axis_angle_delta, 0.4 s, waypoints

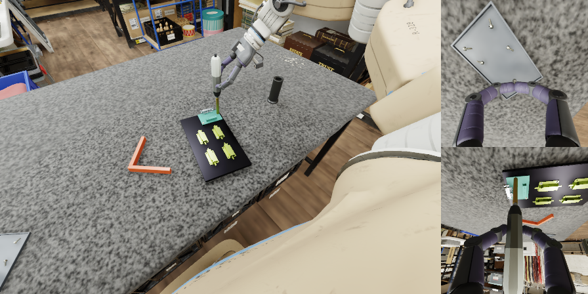R 525 -362 163, 26 62 -74, -92 38 0, 20, tips 0 -18 146, 0 18 145. L 406 373 28, 1 0 -100, -93 -36 -1, 0, tips 0 7 129, 0 -6 130. Base. Head -37 52. Camera 90 -45 511, 49 -37 -79, -60 -80 0

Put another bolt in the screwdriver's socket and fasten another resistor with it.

right position: 0.0 -0.1 0.1; rotation: -0.26 0.94 -0.21 0.5; gripper: 0.5; thumb: 0.0 3.4 -1.8; index: 0.0 -4.4 -2.9
left position: 0.0 0.0 0.0; gripper: 0.0; thumb: 0.0 -0.7 -0.5; index: 0.0 1.3 -0.8
base: 0.0 0.0 0.0
